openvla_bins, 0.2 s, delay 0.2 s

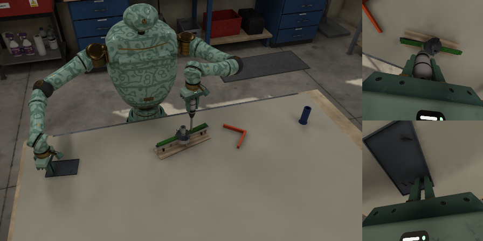R -620 242 1447, 0 75 66, -2 66 -75, 10. L 54 -62 1478, 0 76 64, -86 32 -38, 36. Base. Camera 1159, 0 -75 -66

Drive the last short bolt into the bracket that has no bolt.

125 128 128 128 128 128 23 128 128 128 128 128 128 61 128 128 128
